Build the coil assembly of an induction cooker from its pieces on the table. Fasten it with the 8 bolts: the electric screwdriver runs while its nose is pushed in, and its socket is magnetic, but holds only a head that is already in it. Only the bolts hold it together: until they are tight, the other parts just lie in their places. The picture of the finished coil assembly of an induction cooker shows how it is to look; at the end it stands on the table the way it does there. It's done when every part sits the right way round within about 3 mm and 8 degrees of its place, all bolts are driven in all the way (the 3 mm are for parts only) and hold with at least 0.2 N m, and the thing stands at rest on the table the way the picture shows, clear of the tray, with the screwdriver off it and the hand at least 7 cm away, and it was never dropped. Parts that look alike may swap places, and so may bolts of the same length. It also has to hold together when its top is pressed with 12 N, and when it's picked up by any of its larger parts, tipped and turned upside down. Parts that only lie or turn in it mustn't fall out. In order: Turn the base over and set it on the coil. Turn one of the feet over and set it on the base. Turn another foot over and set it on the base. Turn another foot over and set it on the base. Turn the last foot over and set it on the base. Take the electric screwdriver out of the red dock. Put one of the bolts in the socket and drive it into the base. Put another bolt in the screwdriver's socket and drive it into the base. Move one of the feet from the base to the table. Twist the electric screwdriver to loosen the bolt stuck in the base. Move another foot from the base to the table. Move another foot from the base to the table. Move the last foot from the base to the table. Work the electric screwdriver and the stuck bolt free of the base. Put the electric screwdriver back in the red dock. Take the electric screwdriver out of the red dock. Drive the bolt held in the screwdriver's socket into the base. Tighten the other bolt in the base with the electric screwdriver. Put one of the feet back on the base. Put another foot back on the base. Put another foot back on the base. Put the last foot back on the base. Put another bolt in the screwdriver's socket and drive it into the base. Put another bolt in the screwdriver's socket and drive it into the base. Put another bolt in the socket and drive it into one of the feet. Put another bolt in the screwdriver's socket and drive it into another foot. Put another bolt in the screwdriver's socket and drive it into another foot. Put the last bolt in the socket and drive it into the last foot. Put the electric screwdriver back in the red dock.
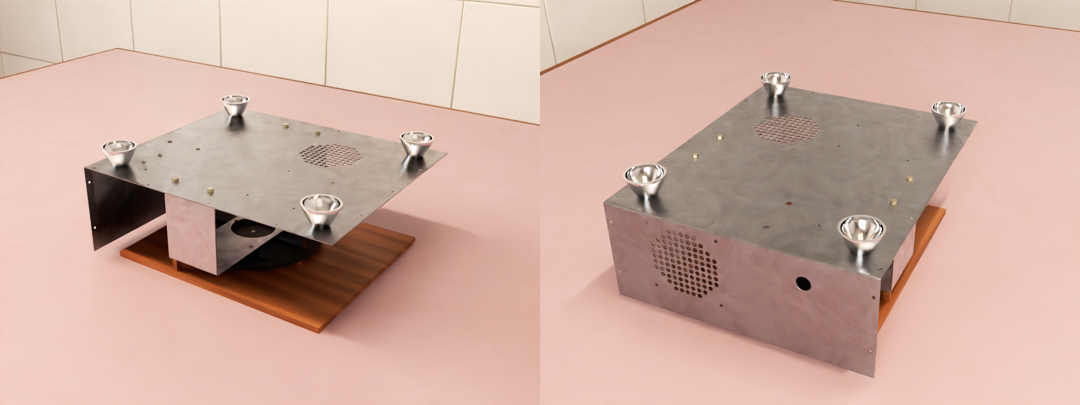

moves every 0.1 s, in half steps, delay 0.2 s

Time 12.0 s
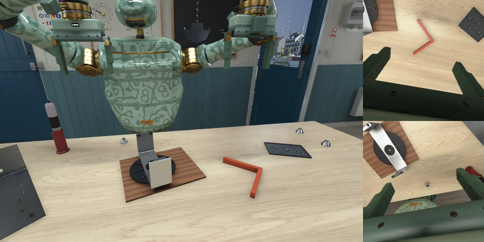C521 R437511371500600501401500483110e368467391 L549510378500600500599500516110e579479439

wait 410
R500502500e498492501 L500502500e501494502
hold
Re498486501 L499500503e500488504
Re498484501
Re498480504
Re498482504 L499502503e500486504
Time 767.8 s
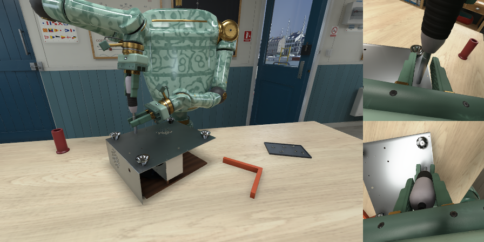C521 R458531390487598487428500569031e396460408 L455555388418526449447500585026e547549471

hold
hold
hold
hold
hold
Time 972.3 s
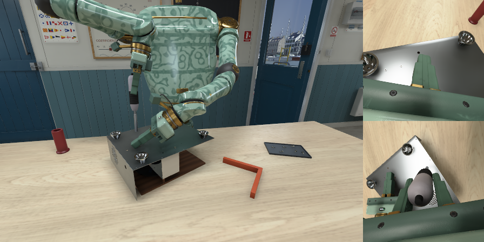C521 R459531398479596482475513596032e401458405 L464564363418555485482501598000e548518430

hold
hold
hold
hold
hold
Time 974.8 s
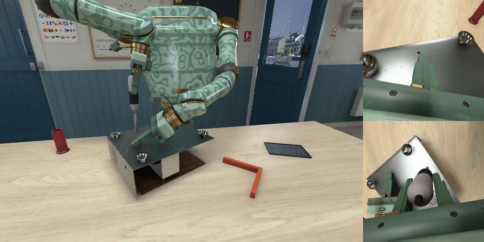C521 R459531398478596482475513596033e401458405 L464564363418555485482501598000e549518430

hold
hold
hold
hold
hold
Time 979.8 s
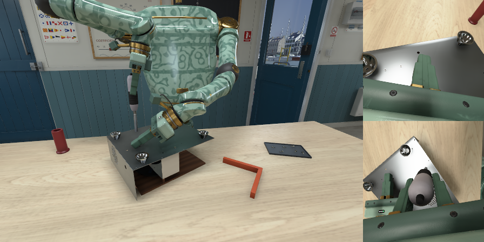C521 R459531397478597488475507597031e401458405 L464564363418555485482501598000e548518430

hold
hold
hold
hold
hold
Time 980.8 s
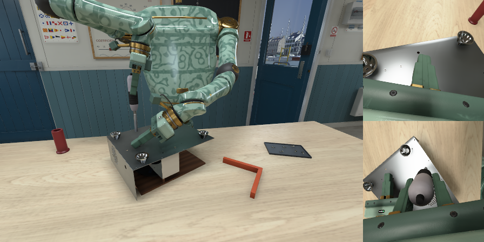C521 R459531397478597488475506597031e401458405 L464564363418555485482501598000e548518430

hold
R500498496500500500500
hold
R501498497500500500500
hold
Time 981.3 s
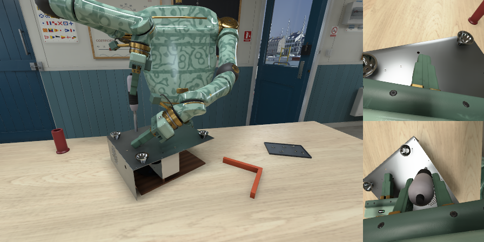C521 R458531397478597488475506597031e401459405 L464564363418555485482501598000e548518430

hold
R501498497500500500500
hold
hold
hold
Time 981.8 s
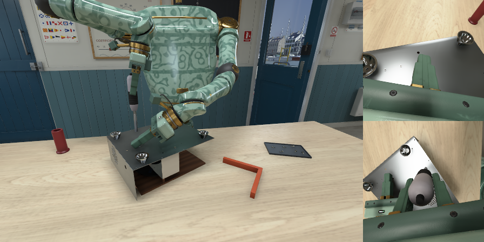C521 R458531397478597489475506597031e401459405 L464564363418555485482501598000e548518430

hold
Re504490500
hold
hold
hold
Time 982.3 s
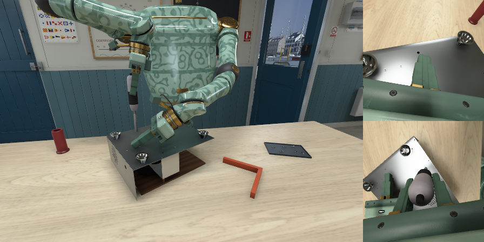C521 R458531397478597489475506597031e401457405 L464564363418555485482501598000e548518430

R501498497500500500500
hold
hold
hold
hold
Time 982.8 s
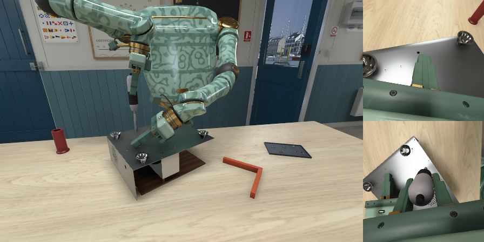C521 R458531396478597489475505597031e401457405 L464564363418555485482501598000e548518430

hold
hold
hold
hold
hold
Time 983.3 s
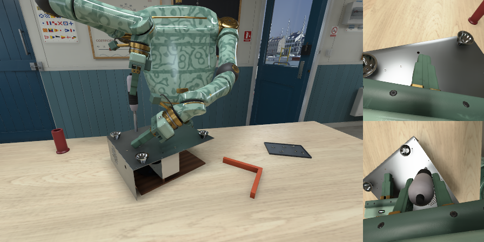C521 R458531396478597489475505597031e401457405 L464564363418555485482501598000e548518430

hold
hold
hold
hold
hold
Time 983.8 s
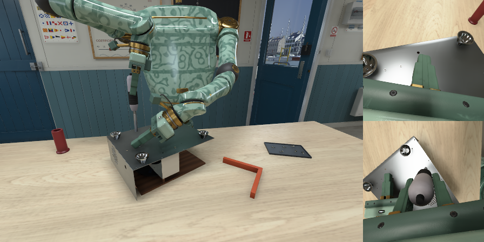C521 R458531396478597489475505597031e401457405 L464564363418555485482501598000e548518430

hold
hold
hold
hold
hold
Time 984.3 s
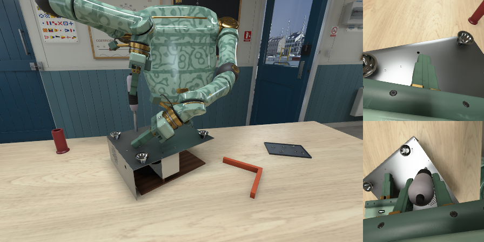C521 R458531396478597489475505597031e401457405 L464564363418555485482501598000e548518430

hold
hold
hold
hold
hold
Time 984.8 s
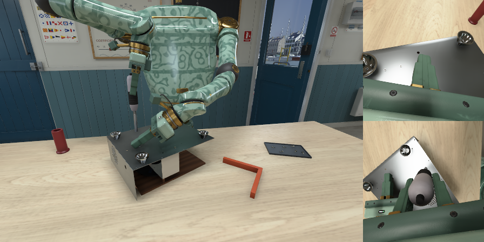C521 R458531396478597489475505597031e401457405 L464564363418555485482501598000e548518430

hold
hold
hold
hold
hold
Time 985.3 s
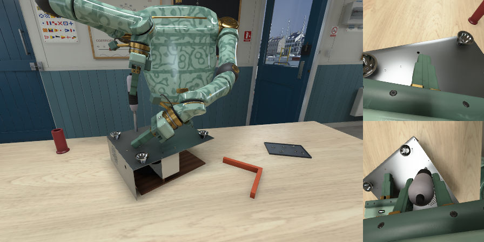C521 R458531396478597489475505597031e401457405 L464564363418555485482501598000e548518430

hold
hold
hold
hold
hold
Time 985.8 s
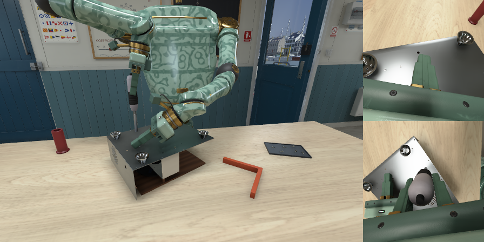C521 R458531396478597489475505597031e401457405 L464564363418555485482501598000e548518430

hold
hold
hold
hold
hold
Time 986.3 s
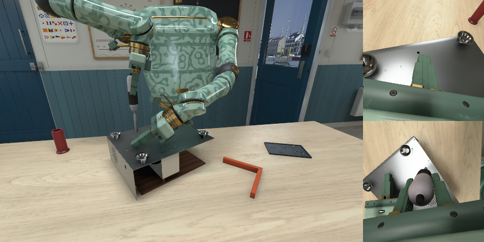C521 R458531396478597489475505597031e401457405 L464564363418555485482501598000e548518430

hold
hold
hold
hold
hold
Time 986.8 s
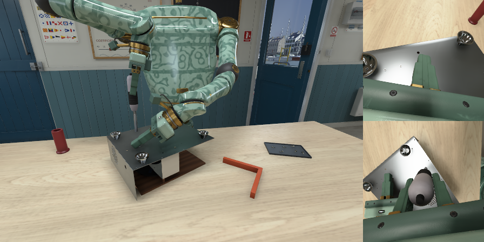C521 R458531396478597489475505597031e401457405 L464564363418555485482501598000e548518430

hold
hold
hold
hold
hold
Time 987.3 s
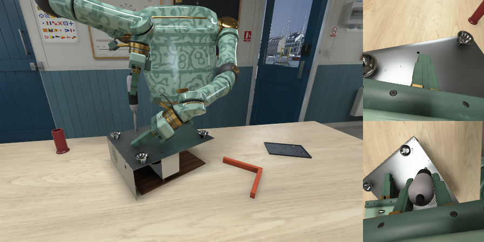C521 R458531396478597489475505597031e401457405 L464564363418555485482501598000e548518430

hold
hold
hold
hold
hold
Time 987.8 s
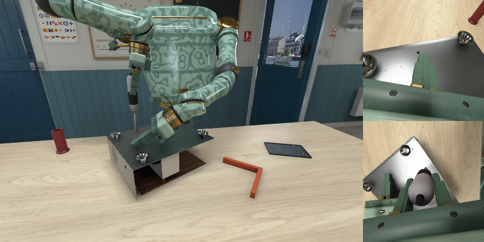C521 R458531396478597489475505597031e401457405 L464564363418555485482501598000e548518430

hold
hold
hold
hold
hold
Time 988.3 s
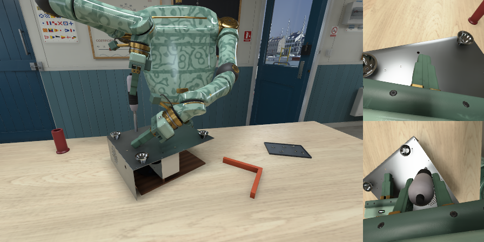C521 R458531396478597489475505597031e401457405 L464564363418555485482501598000e548518430

hold
hold
hold
hold
hold
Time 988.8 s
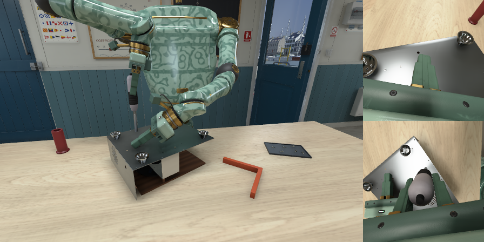C521 R458531396478597489475505597031e401457405 L464564363418555485482501598000e548518430

hold
hold
hold
hold
hold
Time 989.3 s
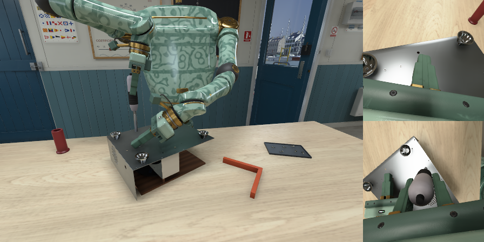C521 R458531396478597489475505597031e401457405 L464564363418555485482501598000e548518430

hold
hold
hold
hold
hold
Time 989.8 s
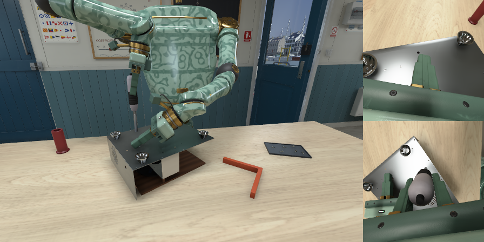C521 R458531396478597489475505597031e401457405 L464564363418555485482501598000e548518430

hold
hold
hold
hold
hold
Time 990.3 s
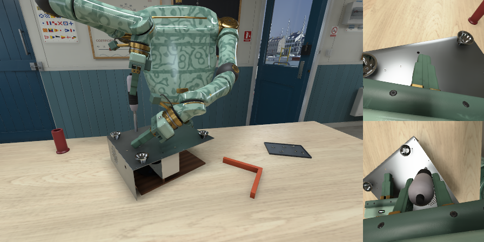C521 R458531396478597489475506597031e401457405 L464564363418555485482501598000e548518430

hold
hold
hold
hold
hold
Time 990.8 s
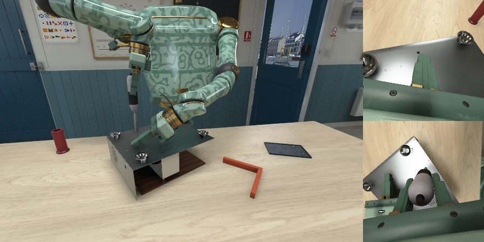C521 R458531396478597489475505597031e401457405 L464564363418555485482501598000e548518430

hold
hold
hold
hold
hold
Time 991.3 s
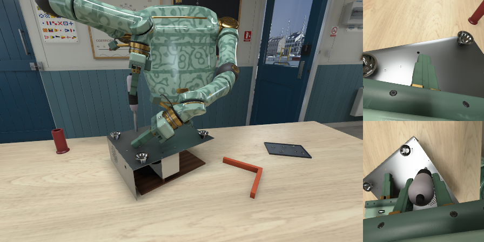C521 R458531396478597489475505597031e401457405 L464564363418555485482501598000e548518430

hold
hold
hold
hold
hold
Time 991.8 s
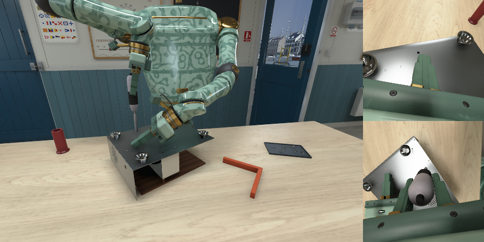C521 R458531396478597489475505597031e401457405 L464564363418555485482501598000e548518430

hold
hold
hold
hold
hold
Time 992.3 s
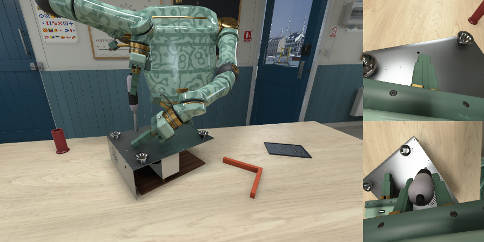C521 R458531396478597489475505597031e401457405 L464564363418555485482501598000e548518430

hold
hold
hold
hold
hold
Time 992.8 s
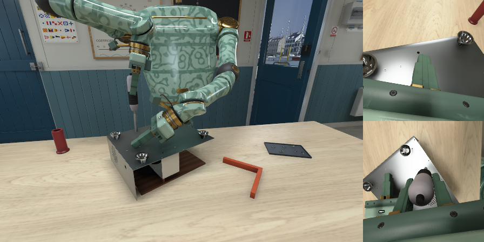C521 R458531396478597489475505597031e401457405 L464564363418555485482501598000e548518430

hold
hold
hold
hold
hold
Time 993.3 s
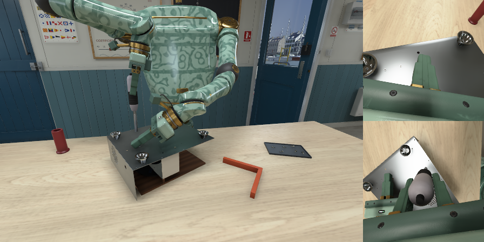C521 R458531396478597489475505597031e401457405 L464564363418555485482501598000e548518430

hold
hold
hold
hold
hold
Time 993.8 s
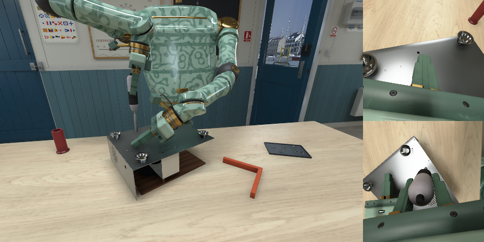C521 R458531396478597489475505597031e401457405 L464564363418555485482501598000e548518430

hold
hold
hold
hold
hold
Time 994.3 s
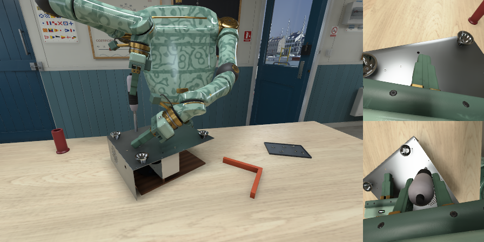C521 R458531396478597489475505597031e401457405 L464564363418555485482501598000e548518430

hold
hold
hold
hold
hold
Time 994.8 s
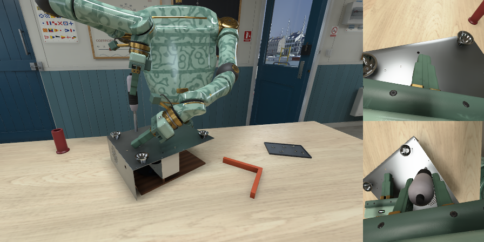C521 R458531396478597489475505597031e401457405 L464564363418555485482501598000e548518430

hold
hold
hold
hold
hold
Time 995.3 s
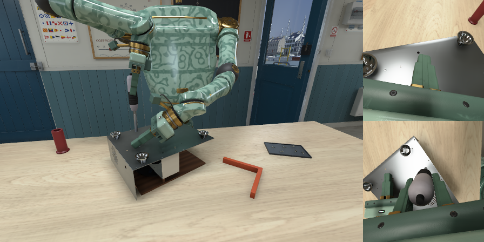C521 R458531396478597489475505597031e401457405 L464564363418555485482501598000e548518430

hold
hold
hold
hold
hold
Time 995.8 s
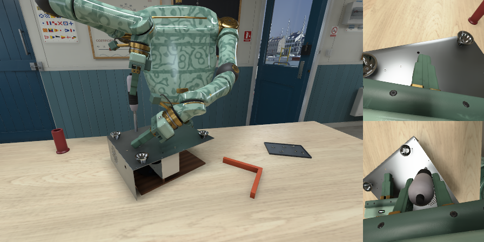C521 R458531396478597489475505597031e401457405 L464564363418555485482501598000e548518430

hold
hold
hold
hold
hold
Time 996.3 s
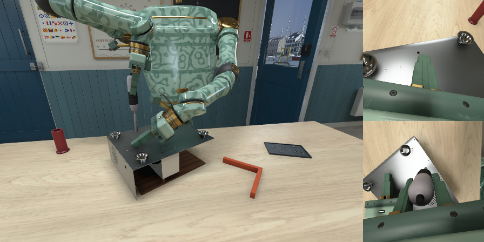C521 R458531396478597489475505597031e401457405 L464564363418555485482501598000e548518430

hold
hold
hold
hold
hold
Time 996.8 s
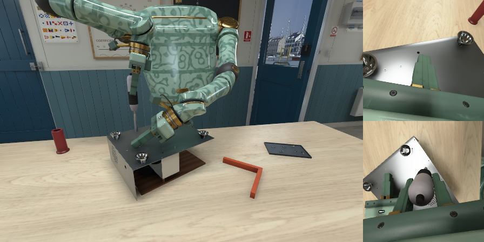C521 R458531396478597489475505597031e401457405 L464564363418555485482501598000e548518430

hold
hold
hold
hold
hold
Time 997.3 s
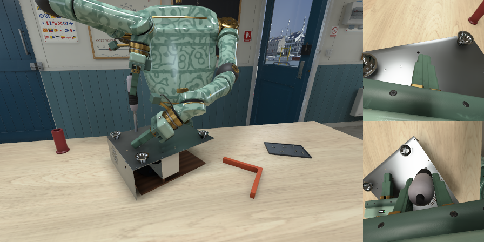C521 R458531396478597489475505597031e401457405 L464564363418555485482501598000e548518430

hold
hold
hold
hold
hold
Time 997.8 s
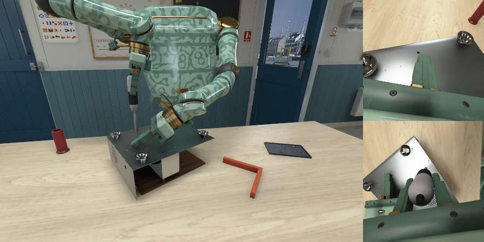C521 R458531396478597489475505597031e401457405 L464564363418555485482501598000e548518430

hold
hold
hold
hold
hold
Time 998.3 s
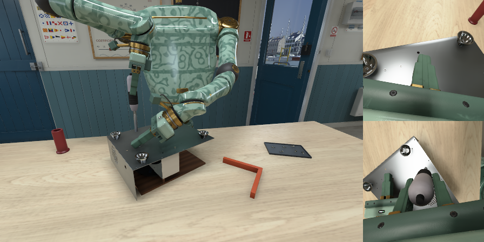C521 R458531396478597489475505597031e401457405 L464564363418555485482501598000e548518430

hold
hold
hold
hold
hold
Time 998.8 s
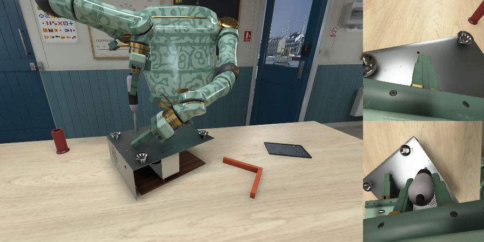C521 R458531396478597489475505597031e401457405 L464564363418555485482501598000e548518430

hold
hold
hold
hold
hold
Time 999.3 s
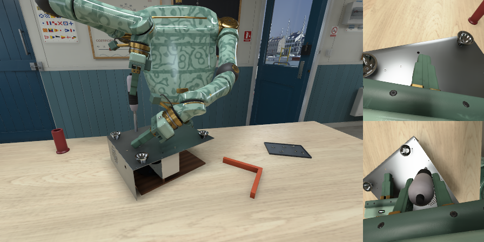C521 R458531396478597489475505597031e401457405 L464564363418555485482501598000e548518430

hold
hold
hold
R501500497
R501502497
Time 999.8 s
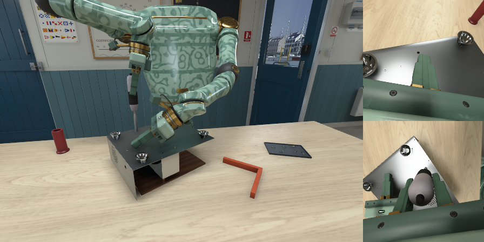C521 R458531396478597489475505597031e401457405 L464564363418555485482501598000e548518430

R501504497
R501508497
R501510497
R501510497
R501512497
